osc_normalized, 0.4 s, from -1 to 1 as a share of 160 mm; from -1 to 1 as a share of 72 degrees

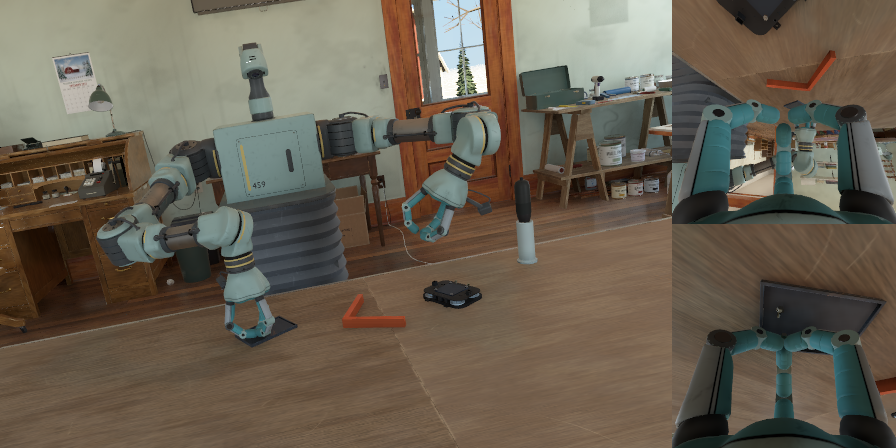R 513 -88 769, 7 5 -100, -14 99 4, 1, tips 0 -9 131, 7 5 130, -7 4 130. L 503 282 917, -14 -57 -81, 94 18 -29, 12, tips 0 14 133, 12 -7 133, -12 -7 132. Base. Camera 1581 8 1247, -97 9 -24, 13 98 -15

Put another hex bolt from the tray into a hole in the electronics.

[-0.002, 0.002, 0.057, 0.000, 0.000, 0.000, 1.00, 0.000, 0.008, 0.001, -0.003, -0.006, 0.000, 0.008, -0.001, 0.001, 0.000, 0.000, 0.000, 0.000, 0.000, 0.000, 0.83, 0.000, 0.000, 0.000, 0.000, 0.000, 0.000, 0.000, 0.000, 0.000, 0.000, 0.000, 0.000]
